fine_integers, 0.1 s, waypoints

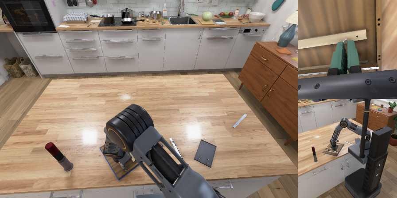R 406 256 37, 20 -28 -94, -82 -57 0, 6. Base. Camera 23 161 829, 73 -5 -68, -7 -100 0
40600,25555,3733,26124,-13699,4586,602,0,0,0

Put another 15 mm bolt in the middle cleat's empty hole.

40671,25720,3650,26056,-13807,4568,8,2,2,-4
